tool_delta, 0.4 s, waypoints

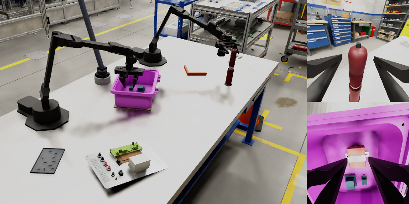R -106 745 1392, 1 100 2, -99 1 15, 41. L 503 640 1662, 24 27 -93, -97 -1 -25, 62. Camera 852, 2 52 86, 100 -3 0

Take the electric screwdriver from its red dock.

R568506457503499512465 L500499511500500500500
